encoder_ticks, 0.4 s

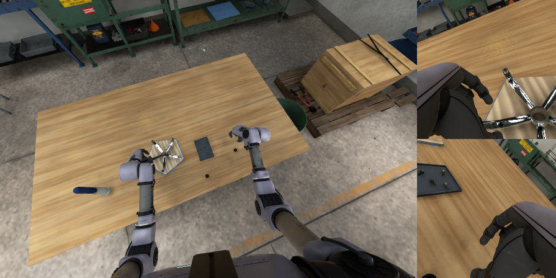R joints 12 2 82 27 -66 -45, 521 -218 60, 0 0 -100, 77 64 0, 21, tips 15 21 125, 23 71 125, 5 44 74, -11 40 66, -27 37 60. L joints -7 5 103 -6 -63 39, 446 313 100, 5 -20 -98, -84 -53 7, 26, tips 15 -18 124, 23 -74 125, 5 -43 74, -11 -40 66, -27 -38 59. Torso joints 563. Base. Camera 215 -7 890, 36 -4 -93, -12 -99 0
2180,2072,2975,2358,1302,1534,21,15,21,125,23,71,125,5,44,74,-11,40,66,-27,37,60,1971,2101,3218,1976,1333,2497,26,15,-18,124,23,-74,125,5,-43,74,-11,-40,66,-27,-38,59,563,0,0,2048

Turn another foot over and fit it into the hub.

2181,2072,2975,2357,1302,1534,21,15,22,124,23,72,125,5,44,74,-12,41,65,-27,38,59,1960,2163,3271,2212,1307,2526,27,15,-17,124,24,-75,125,5,-43,74,-11,-40,65,-27,-38,59,563,0,0,2048
